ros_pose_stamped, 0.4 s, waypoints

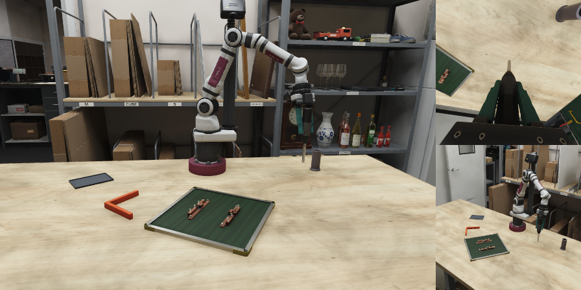R 228 352 987, 29 6 -95, -18 98 1, 33. Camera 1264 -126 1212, -96 13 -25, 13 99 2
pose: {position: {x: 0.2279, y: 0.3517, z: 0.9873}, orientation: {x: -0.087, y: 0.985, z: 0.018, w: 0.150}}
gripper: {position: 0.0327}

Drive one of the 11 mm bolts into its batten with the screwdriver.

pose: {position: {x: 0.3192, y: 0.2351, z: 0.9777}, orientation: {x: -0.244, y: 0.957, z: 0.038, w: 0.149}}
gripper: {position: 0.0014}
